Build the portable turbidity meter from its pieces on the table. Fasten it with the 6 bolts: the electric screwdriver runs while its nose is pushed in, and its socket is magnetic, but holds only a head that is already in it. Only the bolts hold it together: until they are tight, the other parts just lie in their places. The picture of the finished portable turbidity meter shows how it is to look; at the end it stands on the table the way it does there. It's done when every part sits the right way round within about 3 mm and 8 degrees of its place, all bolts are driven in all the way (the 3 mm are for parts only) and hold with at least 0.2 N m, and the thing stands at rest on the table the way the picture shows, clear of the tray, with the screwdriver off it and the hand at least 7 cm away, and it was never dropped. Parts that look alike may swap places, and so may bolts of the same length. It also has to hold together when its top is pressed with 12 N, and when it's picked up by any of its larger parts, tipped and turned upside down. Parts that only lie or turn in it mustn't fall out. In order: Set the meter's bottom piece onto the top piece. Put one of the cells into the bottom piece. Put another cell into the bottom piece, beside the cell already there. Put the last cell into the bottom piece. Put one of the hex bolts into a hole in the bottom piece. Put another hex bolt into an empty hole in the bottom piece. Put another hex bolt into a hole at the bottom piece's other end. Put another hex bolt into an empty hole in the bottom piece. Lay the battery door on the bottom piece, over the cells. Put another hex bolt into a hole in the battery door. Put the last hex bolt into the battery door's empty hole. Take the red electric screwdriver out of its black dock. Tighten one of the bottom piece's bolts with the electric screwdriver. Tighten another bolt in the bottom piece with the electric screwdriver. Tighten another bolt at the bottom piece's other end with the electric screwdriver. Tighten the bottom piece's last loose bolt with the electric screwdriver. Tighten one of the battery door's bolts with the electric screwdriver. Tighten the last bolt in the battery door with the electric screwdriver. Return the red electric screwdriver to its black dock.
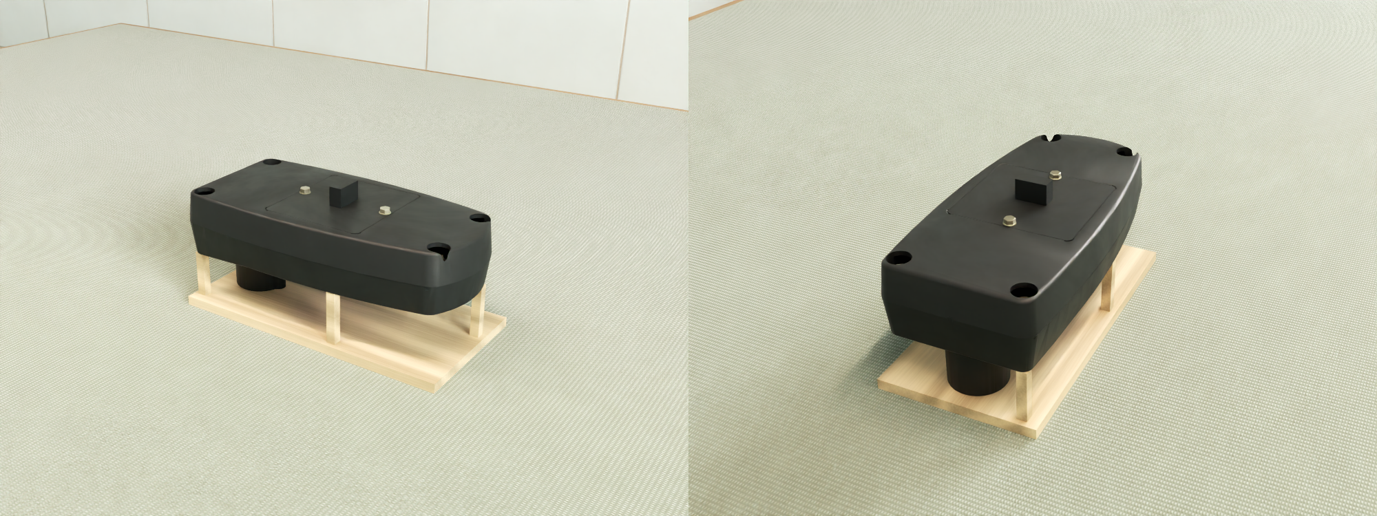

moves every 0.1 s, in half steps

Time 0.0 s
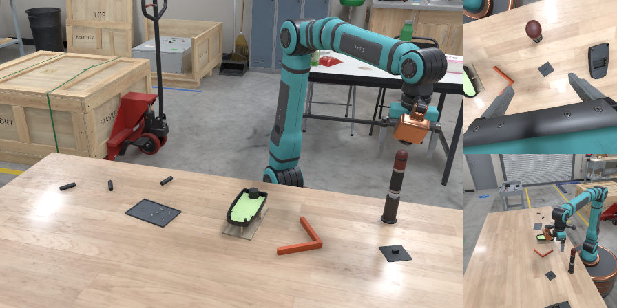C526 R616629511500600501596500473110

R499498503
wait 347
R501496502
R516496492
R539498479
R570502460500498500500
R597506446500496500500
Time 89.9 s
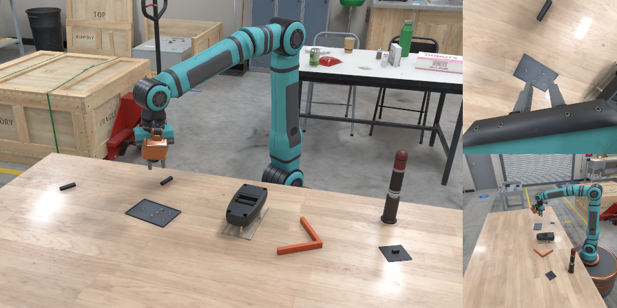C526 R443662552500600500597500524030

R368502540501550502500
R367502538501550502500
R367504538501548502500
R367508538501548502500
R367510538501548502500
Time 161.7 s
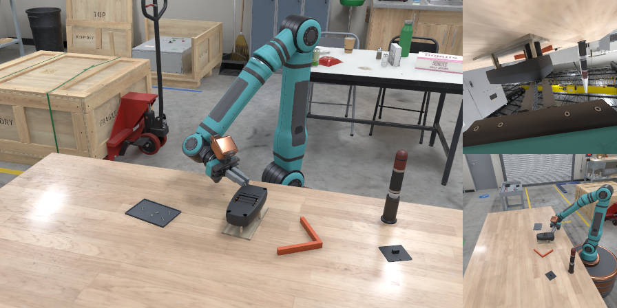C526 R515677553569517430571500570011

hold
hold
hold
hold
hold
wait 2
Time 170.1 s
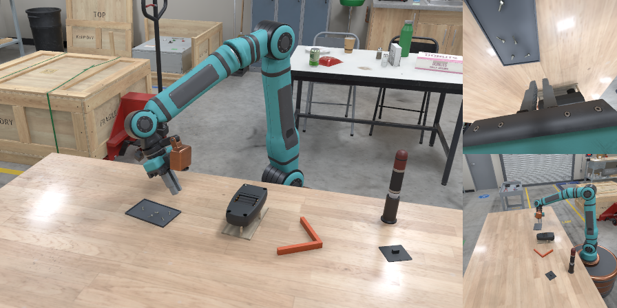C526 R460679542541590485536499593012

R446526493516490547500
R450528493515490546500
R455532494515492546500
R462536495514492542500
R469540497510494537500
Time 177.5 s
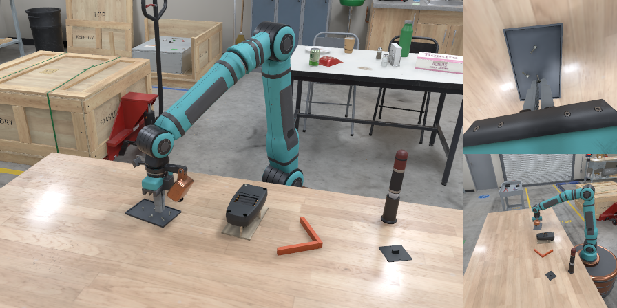C526 R448692539500600500536500593006

R527428503497524499500
R538430505497534497500
R547438506496542495500
R553448505495546493500
R557456504495548493500
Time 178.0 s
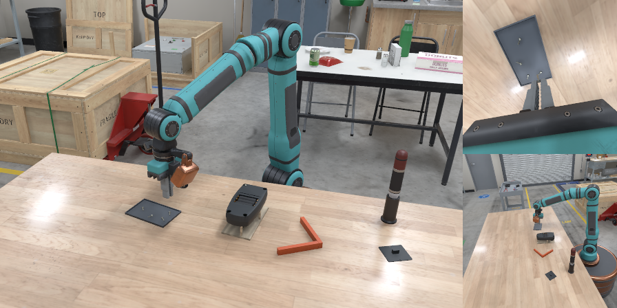C526 R455681540502600498558501581006

R559464503495550491500
R559466503493550492500
R560472505490550491500
R560474505488548492500
R559478503488548492500
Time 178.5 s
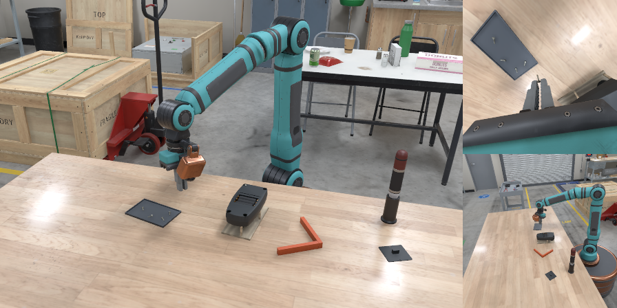C526 R467675541506599491582500557006

R558478501488548492500
R558482501486548492500
R559484503485548493500
R557484504483548496500
R557486504483546496500
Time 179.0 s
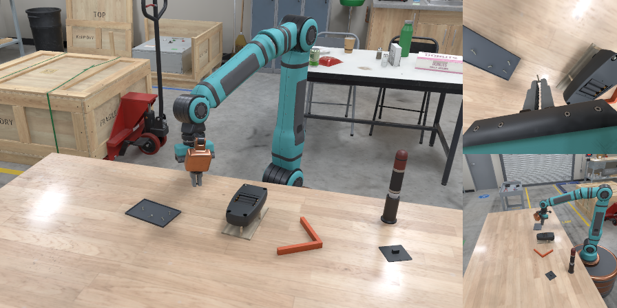C526 R478672541505598480596500528006

R554486501481546496500
R554488501481546496500
R554488501480546497500
R552490502478546500500
R552490502479546502500
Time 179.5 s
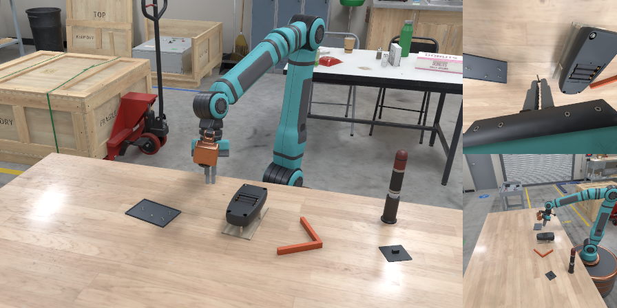C526 R488670541499594467600500496006

R550490502477546502500
R550492502478546504500
R548490503476546505500
R548492503477544507500
R547494506478544509500
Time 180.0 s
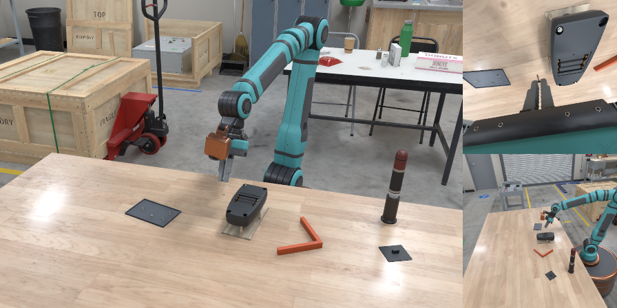C526 R497669541484588456594500466006

R543494505478542510500
R540494504478538510500
R536494504480534510500
R533494502482532509500
R529494504485530510500
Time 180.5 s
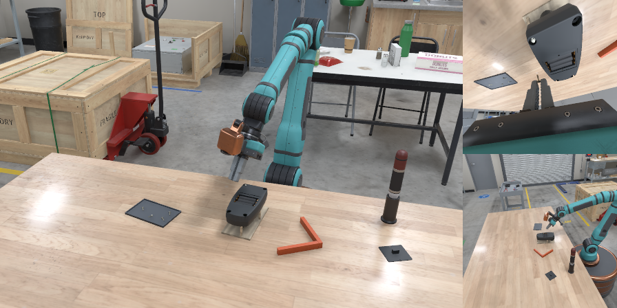C526 R505668542466581451582500443006

R529494504485528510500
R527496505485528512500
R528496506485528512500
R526496505485528512500
R526498507486528514500
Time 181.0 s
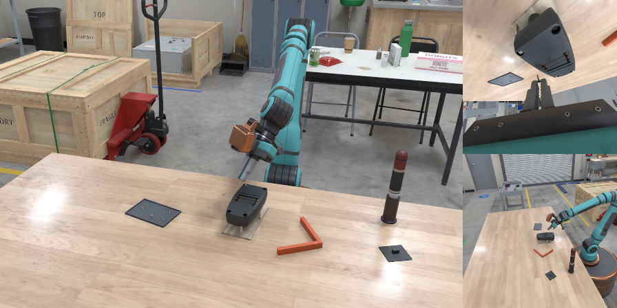C526 R510668543451573452570500429006

R528498506487530516500
R528498506486532518500
R530498506484534521500
R533498507483536524500
R535496508482538526500
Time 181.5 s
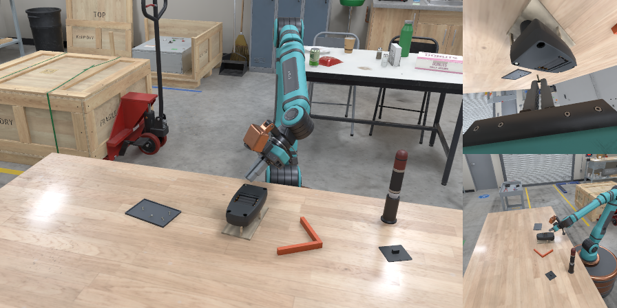C526 R516668544432561459552501415006

R535496508483538528500
R536496510485538529500
R536500510486538531500
R534500511489538534500
R532502511489538534500
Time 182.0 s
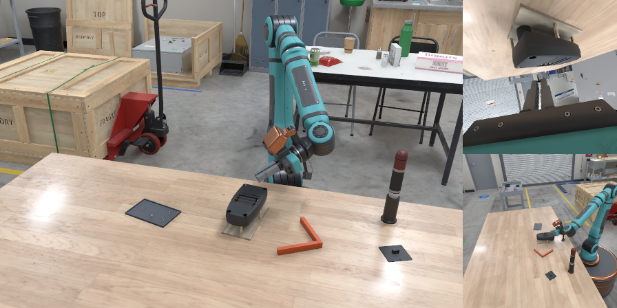C526 R523668546413541473530500404006

R530504512492536535500
R528508513493534533500
R525512510497528531500
R520518507499522524500
R513526506500516517500
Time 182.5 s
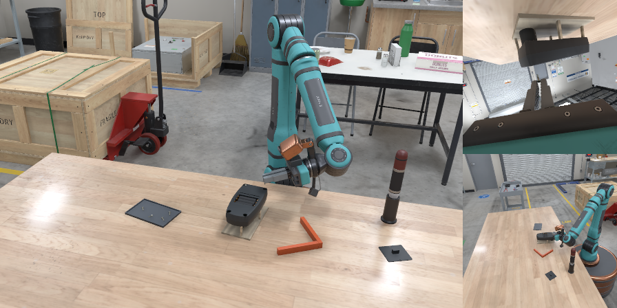C526 R528670547403521489511500401006

R505526507
hold
R500508504
hold
hold
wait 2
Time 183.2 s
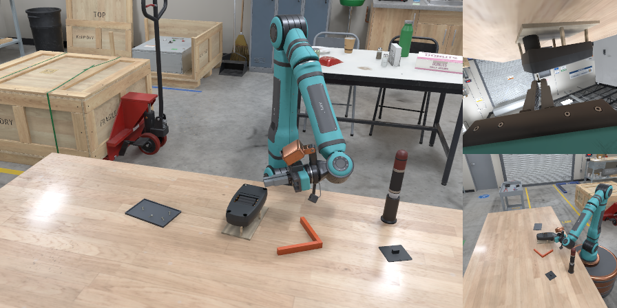C526 R528673548402518492508501400006

hold
hold
hold
R501498502498500501500
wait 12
R499500503
R498504501
R498510501
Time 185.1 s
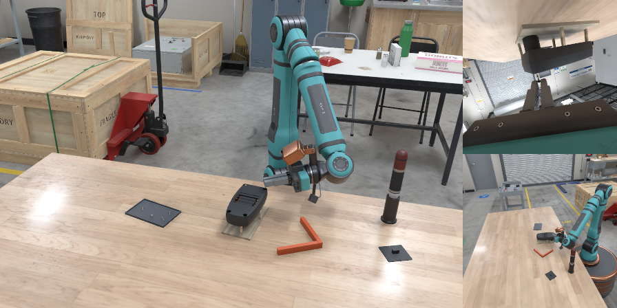C526 R528673548402518492508500400006

R498514501498500501500
R499512503
R499510503
R501506502
R500504500
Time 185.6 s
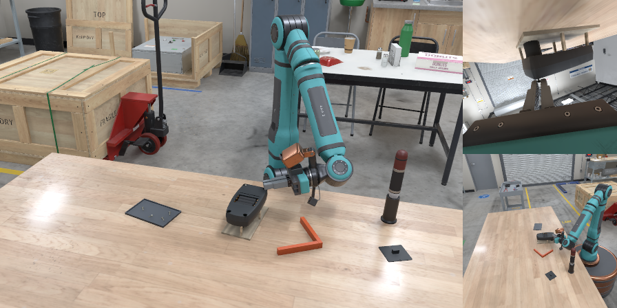C526 R528676548402518492508499400006

R498502501
hold
hold
R501498502
hold
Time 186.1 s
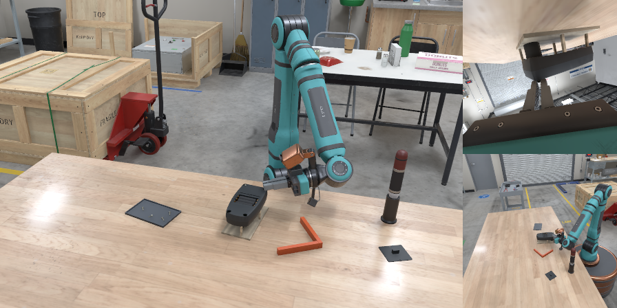C526 R528676548402518492508499400006

hold
hold
R501498502
hold
R499498503
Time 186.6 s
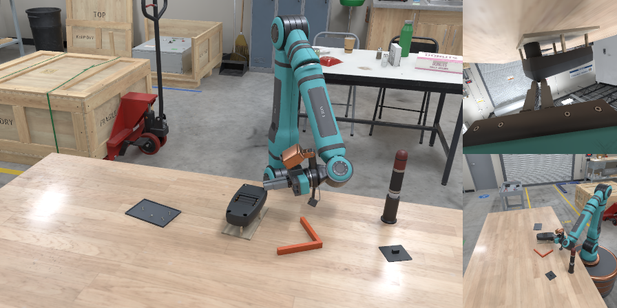C526 R528676548402518492508499400006

hold
hold
R499500503
hold
R501500502
